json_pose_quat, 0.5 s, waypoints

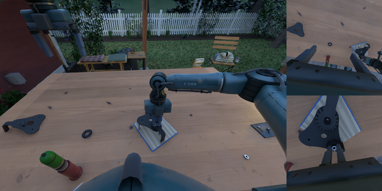R 384 -93 90, -26 0 -96, 0 -100 0, 15. L 521 245 381, 0 0 -100, 0 -100 0, 110. Base. Head -5 41. Camera 113 -7 507, 75 -6 -66, -8 -100 0
{"right": {"position": [0.384, -0.093, 0.090], "rotation": [0.001, -0.991, -0.003, 0.133], "gripper": 0.015}, "left": {"position": [0.521, 0.245, 0.381], "rotation": [0.001, 1.000, 0.000, 0.000], "gripper": 0.110}, "base": [0.000, 0.000, 0.000], "head": [-0.083, 0.717]}

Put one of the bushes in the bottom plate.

{"right": {"position": [0.389, -0.094, 0.090], "rotation": [0.001, -0.991, -0.002, 0.132], "gripper": 0.000}, "left": {"position": [0.521, 0.245, 0.380]}}
